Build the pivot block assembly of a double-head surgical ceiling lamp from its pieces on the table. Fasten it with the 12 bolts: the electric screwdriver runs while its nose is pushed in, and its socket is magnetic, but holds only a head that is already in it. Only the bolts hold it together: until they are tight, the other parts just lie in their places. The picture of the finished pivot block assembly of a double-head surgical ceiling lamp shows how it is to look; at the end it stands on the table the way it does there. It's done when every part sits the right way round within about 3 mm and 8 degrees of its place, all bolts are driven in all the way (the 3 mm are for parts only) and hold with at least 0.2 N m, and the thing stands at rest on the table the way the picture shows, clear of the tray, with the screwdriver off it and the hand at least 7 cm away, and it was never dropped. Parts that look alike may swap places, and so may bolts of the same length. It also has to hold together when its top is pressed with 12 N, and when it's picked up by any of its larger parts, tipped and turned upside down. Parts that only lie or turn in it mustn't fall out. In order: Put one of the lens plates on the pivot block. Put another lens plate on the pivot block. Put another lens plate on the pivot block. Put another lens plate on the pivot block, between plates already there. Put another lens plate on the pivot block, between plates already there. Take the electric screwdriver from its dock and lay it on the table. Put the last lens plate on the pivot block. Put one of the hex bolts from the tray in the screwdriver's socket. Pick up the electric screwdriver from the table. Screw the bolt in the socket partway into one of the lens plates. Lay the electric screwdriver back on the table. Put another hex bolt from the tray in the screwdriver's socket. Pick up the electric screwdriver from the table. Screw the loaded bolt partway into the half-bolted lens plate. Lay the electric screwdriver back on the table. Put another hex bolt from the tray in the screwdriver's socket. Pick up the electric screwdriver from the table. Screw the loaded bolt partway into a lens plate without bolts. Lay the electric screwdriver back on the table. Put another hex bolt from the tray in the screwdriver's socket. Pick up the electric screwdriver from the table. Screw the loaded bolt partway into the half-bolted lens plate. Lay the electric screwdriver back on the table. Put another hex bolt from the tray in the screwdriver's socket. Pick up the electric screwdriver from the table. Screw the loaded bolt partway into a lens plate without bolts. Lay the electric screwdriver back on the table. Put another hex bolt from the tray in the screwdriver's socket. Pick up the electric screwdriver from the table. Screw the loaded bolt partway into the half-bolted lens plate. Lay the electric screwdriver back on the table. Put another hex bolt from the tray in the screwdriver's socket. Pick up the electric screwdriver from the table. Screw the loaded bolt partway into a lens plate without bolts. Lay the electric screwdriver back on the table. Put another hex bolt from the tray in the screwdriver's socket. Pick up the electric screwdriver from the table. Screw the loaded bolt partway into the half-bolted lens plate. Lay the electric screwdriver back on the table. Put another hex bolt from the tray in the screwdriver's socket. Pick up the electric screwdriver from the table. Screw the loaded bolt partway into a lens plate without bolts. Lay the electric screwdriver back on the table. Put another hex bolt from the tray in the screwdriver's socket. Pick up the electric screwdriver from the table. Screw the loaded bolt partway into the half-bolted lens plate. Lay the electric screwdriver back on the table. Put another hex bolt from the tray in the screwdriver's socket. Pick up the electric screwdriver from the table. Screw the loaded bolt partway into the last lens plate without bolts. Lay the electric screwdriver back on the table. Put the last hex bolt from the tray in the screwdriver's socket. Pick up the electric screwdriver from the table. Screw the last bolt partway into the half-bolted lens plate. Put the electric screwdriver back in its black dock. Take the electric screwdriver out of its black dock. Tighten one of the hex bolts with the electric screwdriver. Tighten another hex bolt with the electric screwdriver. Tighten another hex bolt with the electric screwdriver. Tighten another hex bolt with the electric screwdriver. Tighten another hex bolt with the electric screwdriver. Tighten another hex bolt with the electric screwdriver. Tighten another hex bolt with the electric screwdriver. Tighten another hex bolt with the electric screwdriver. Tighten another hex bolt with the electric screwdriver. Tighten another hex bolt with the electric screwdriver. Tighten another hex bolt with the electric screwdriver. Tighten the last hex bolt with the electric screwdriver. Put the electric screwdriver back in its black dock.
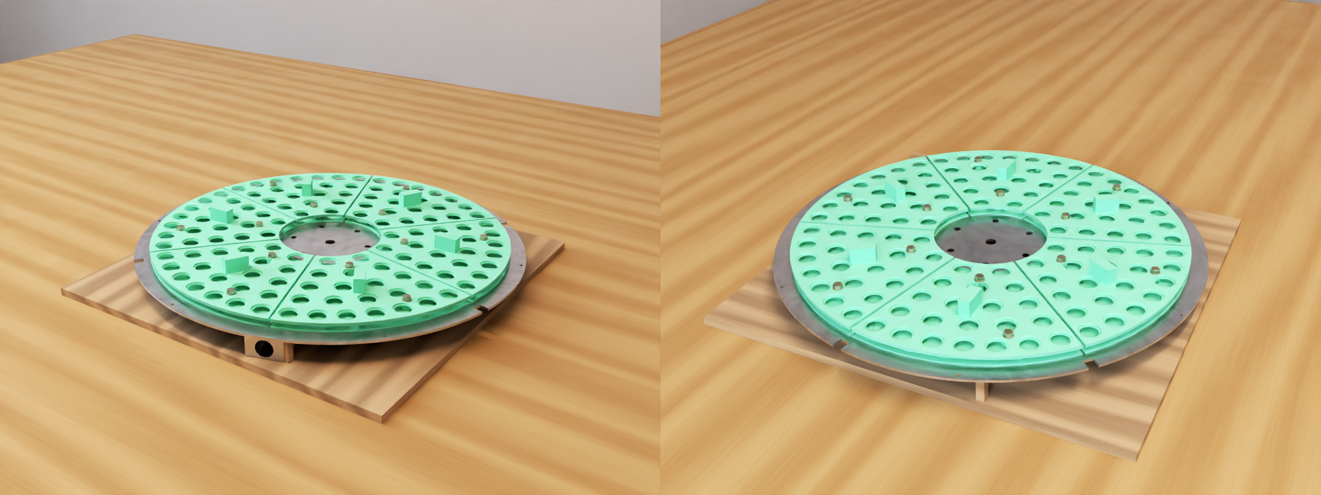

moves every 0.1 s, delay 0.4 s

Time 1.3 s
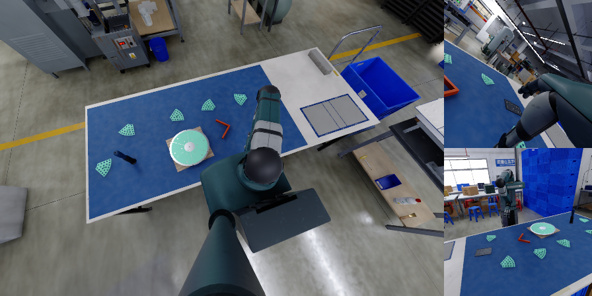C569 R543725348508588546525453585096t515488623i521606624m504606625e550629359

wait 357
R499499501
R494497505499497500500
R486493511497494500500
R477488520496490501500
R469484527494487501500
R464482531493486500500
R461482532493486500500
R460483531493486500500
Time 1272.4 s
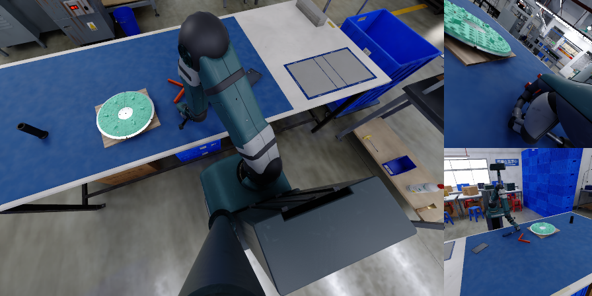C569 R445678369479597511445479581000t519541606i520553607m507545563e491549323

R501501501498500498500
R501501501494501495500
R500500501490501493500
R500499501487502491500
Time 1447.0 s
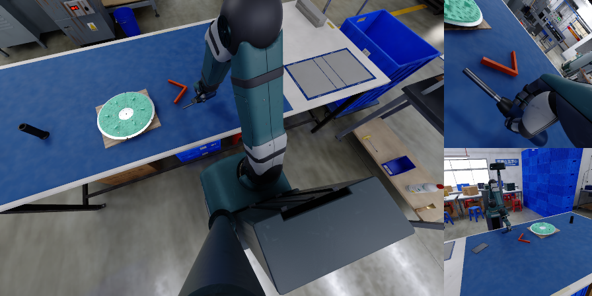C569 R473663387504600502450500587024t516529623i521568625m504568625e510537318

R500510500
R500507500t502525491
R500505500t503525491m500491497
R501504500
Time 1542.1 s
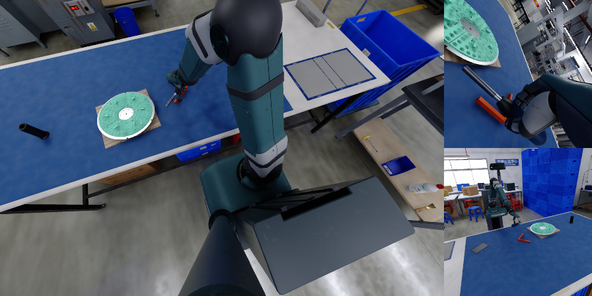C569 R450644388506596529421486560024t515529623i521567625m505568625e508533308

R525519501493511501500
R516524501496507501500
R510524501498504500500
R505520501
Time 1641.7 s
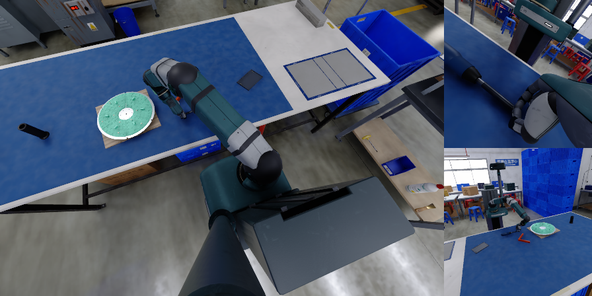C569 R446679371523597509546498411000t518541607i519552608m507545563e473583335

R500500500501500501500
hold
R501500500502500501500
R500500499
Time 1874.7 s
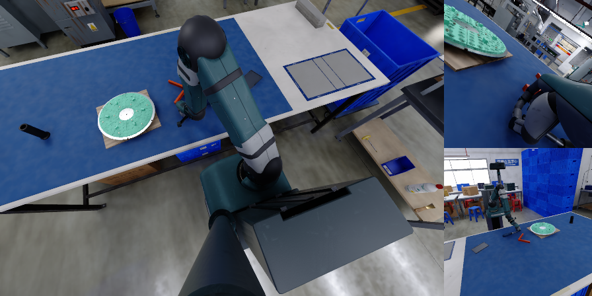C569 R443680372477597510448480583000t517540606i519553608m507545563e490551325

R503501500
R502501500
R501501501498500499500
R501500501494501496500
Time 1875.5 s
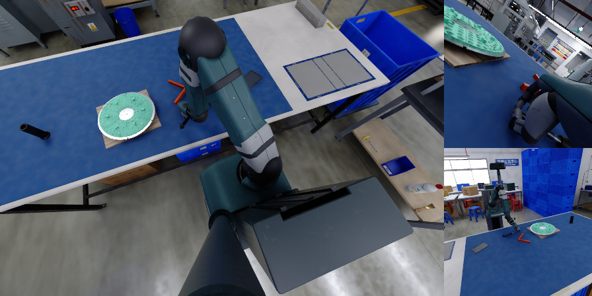C569 R444680373476596513449476582000t517540606i519553608m507545563e490552326

R500499501486503490500
R500499501487503491500
R500500502489502492500
R500500502492501494500
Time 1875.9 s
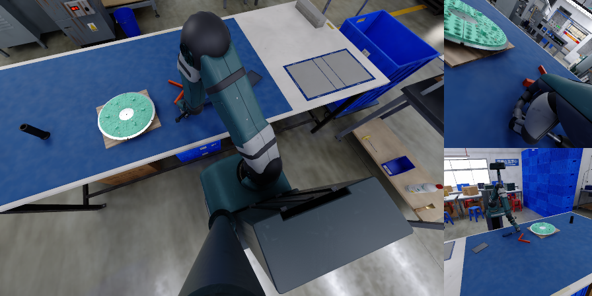C569 R445680373487599497449496586000t517540606i519553608m507545563e492549324

R501500501495501496500
R501499500499500499500
R501500500502500501500
R502500500503499502500
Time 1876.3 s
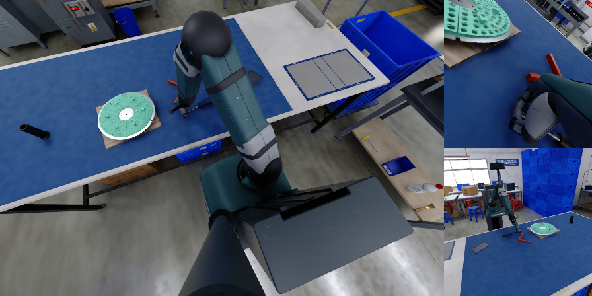C569 R445680372499598479454518587000t517540606i519553608m507545563e492549324

R501500500t501506497
R499500499501500501500
R498500498
R497500498
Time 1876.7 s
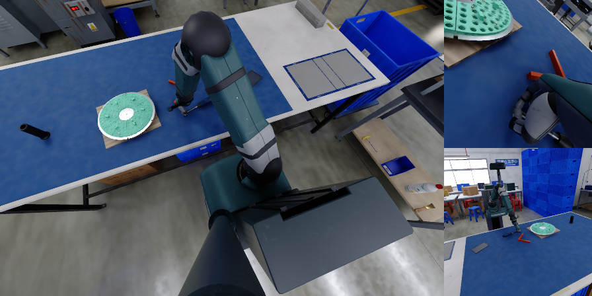C569 R445680372501597476454522586000t517540606i519553608m507545563e492549325

R497500498
R497500498
hold
R499500499500500500500
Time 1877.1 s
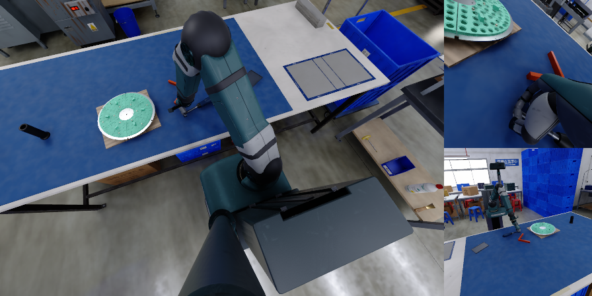C569 R445680372500597478454520586000t517540606i519553608m507545563e492549324

hold
hold
hold
hold
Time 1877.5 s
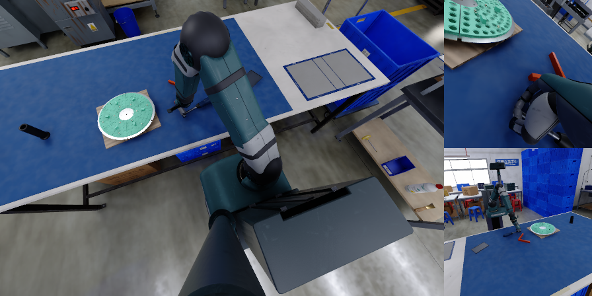C569 R444680372500597477453520586000t517540606i519553608m507545563e491549324

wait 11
Rt501505497i501495496
Rt500502499i500498499
Rt500499500i500501500
Rt500497500i500503500
Rt500495500i499505500
hold
Rm500499505
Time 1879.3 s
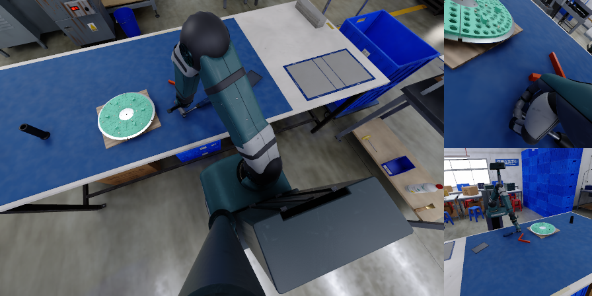C569 R444680371499597477453520586000t517540606i519553608m507545563e491549324

Rm500498507
Ri500501500m500499508
R498500500
R497500499500499500500t501500500m500500505
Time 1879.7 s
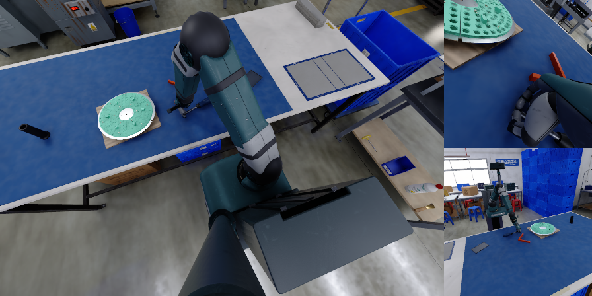C569 R444680371499597477453520586000t517536606i518558608m507545564e491549324

R496499498m500500502
R495497497500499500500m500500502
R495493497500499500500m500500501
R495489497500499500500
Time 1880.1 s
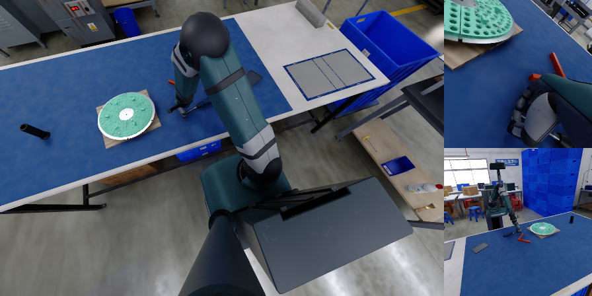C569 R443680371499597477453520586001t517535606i518559608m507543571e491549324

R496485498
R498484498500499500500
R499489499
R499495500
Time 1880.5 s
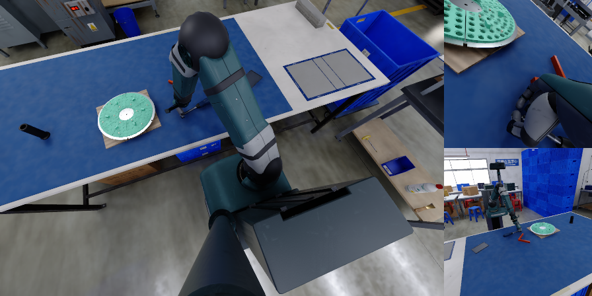C569 R442678370500597477452520585001t518535606i518559608m507543573e491548323

hold
hold
hold
hold
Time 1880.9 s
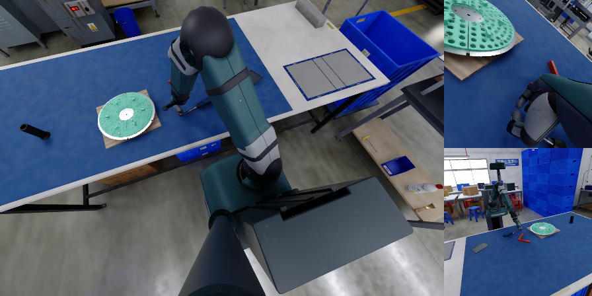C569 R441673370500597477451520585001t518535606i518559608m507543574e493545320

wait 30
Rt500499502i499502503m500500502
Rt500490510i498512512m499499511
Rt500476518i498529518m498513535
Rt501463516i501540513m497543548
Rt499465508i504533504m498555538
Rt498475500i505518498m500546517
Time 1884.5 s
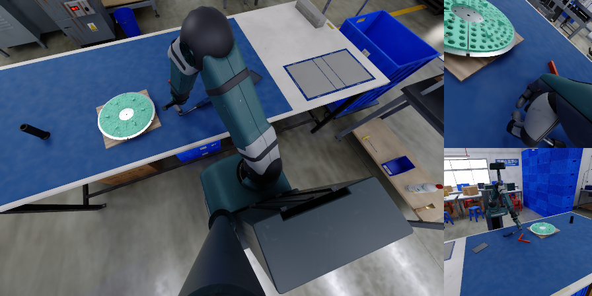C569 R441673370500597477451520585001t518535606i518559608m507543574e493545320

Rt497487498i503507498m500525502
Rm500515500
Rm500509500
R501497500t500513501i500488501m500489500
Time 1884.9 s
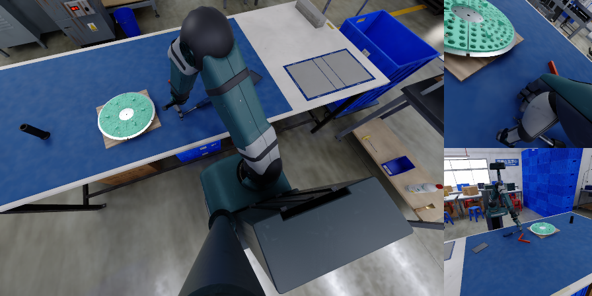C569 R441673370500597477451520585072t518501625i518599626m504576623e493545320

R501490499t500517501i500484501m500488500
R504483501501500500500t500515501i500485501m500488500
R514478508503500501500t500512500i500488500m500488500
R526479515506500501500t500506500i500496500m500495500
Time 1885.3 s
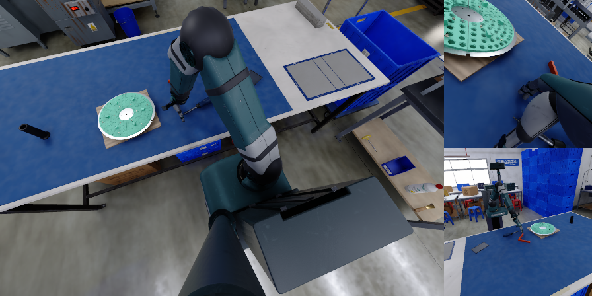C569 R441673370500597477451520585096t515488623i521606624m504605625e493545320

R535487519508500500500t500516500i500490500m500492500
R538495521508499499500t501526497i500483499m500490499
R539498522509500499500t501527495i500481498m500489498
R538498522509500499500t500491500i501504500m500501500
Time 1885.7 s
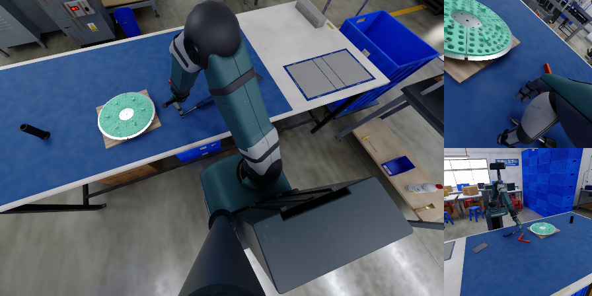C569 R443667371500598479451518585069t515505624i521588625m504591625e497541317

R534498519508500498500t499481502m500505501
R527499516506500498500
R520500511504501498500i500505500
R513500507
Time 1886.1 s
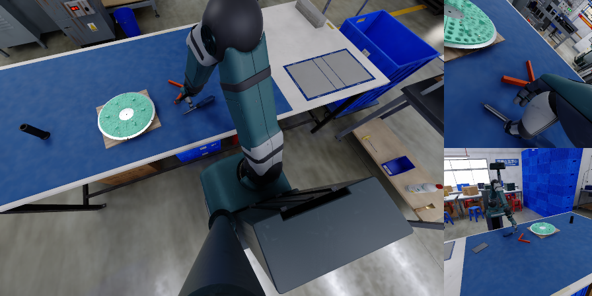C569 R458663379500600491451508587031t516529623i521571625m504579624e505538317

R507500503501500499500
R503500501501500500500
hold
hold
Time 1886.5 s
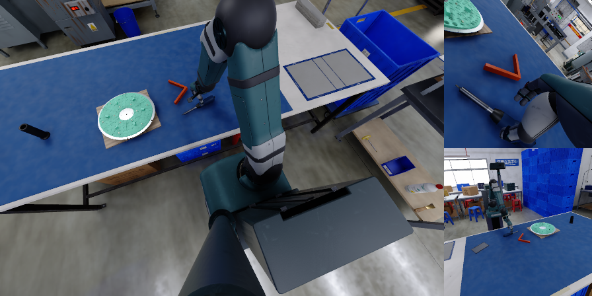C569 R469663386502600500451501587057t515511625i521582625m504583625e509537318

hold
hold
hold
hold
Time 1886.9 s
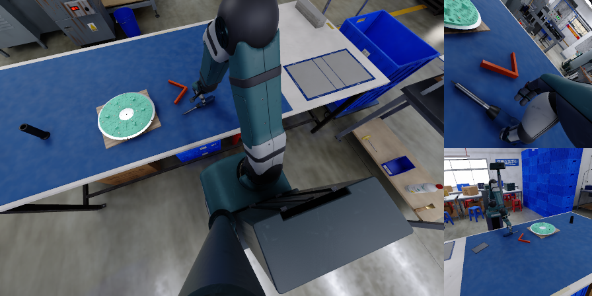C569 R471663387502600501451500587058t515510625i521583625m504583625e510537318

R500503501
R499509501500499499500
R499515501501498499500
R499519501501497498500
R500519502
R500516501
R500514500
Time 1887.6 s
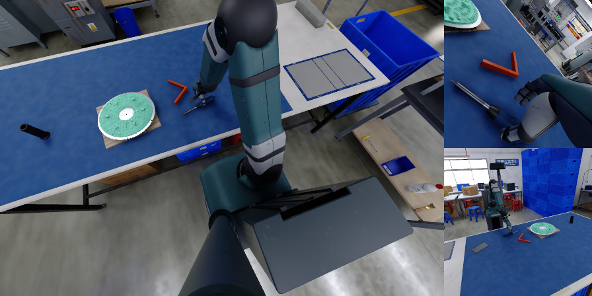C569 R471664387503600501451500587058t515510625i521583625m504583625e509538320

R500511500
R500508500
R500504500
hold
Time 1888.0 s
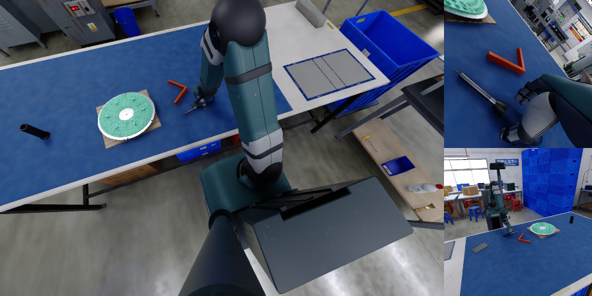C569 R471672388505600502449501586058t515510625i521583625m504583625e506542325

R500500500
Rt500506500i500495500m500495500
hold
Rt500506500i500495500m500495500
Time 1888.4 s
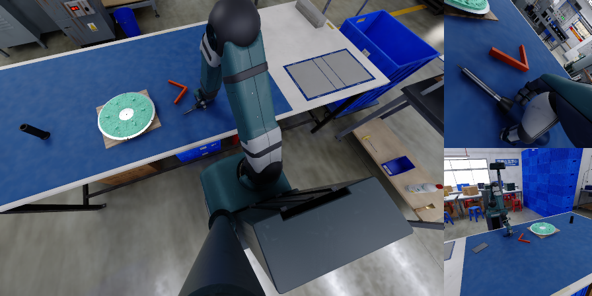C569 R471675388505600502449501586058t515510625i521583625m504583625e505544327

Rt500505500i500495500m500495500
Rt500501500i500499500m500499500
Rt501509498i500493499m500496499
Rt501520496i499487498m500493498
Rt502525494i499484497m500491498
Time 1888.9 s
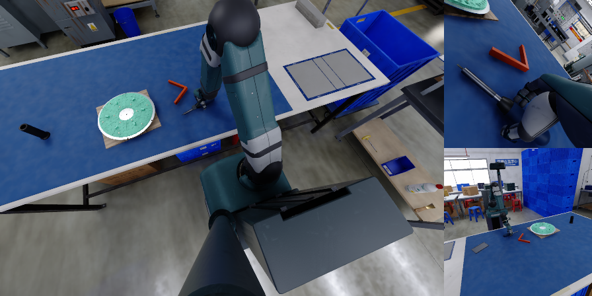C569 R471675388505600502449501586048t515515625i521578625m504579625e505544327

Rt501518496i500488498m500492499
Rt502520493i500484495m500493498
hold
Rt502523492i499481494m500491497
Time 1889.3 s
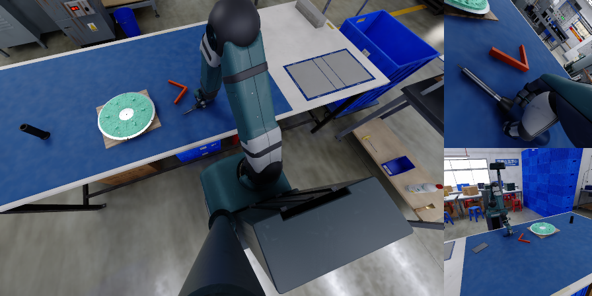C569 R471675388505600502449501586033t516524623i521571625m504574625e505544327

Rm500491498
hold
hold
Rt502524491
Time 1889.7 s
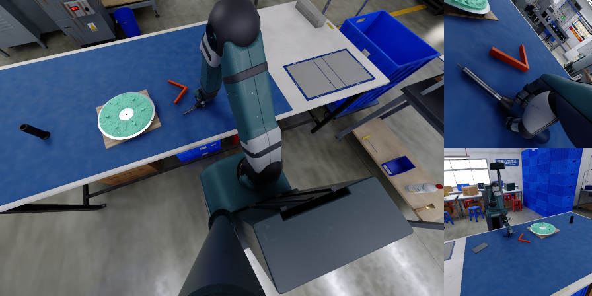C569 R471676388505600502449501586024t516530623i521568624m504569624e505544327

hold
hold
hold
Ri500482495m501492498
hold
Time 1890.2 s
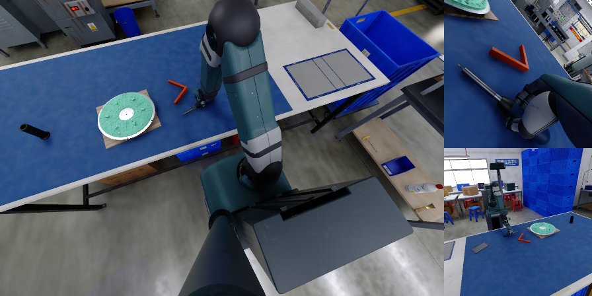C569 R471675388505600502449500586024t516529623i521568624m504568624e505544327

R500494500
R500485499
R498476500501499500500m500491497
R496469501502497500500
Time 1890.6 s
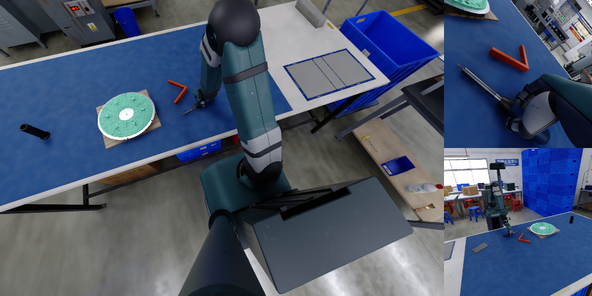C569 R471675388505600502449500586024t516529623i521568625m504569624e505544327

R490468504503495499500
R483468506505492498500
R475472509507489498500
R470476511509487497500t503523492
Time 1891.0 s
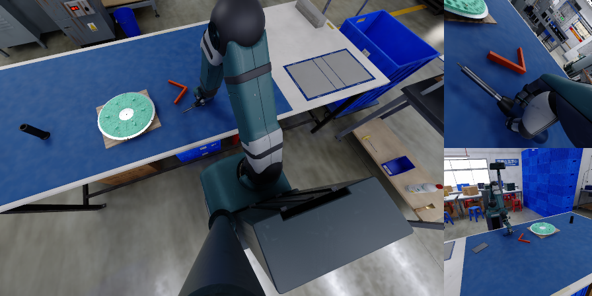C569 R470670387505600503448500586024t516529623i522568625m504569625e507541324

R466478512511486497500
R465479510512485497500
R465481508513485497500
R466482507514485497500
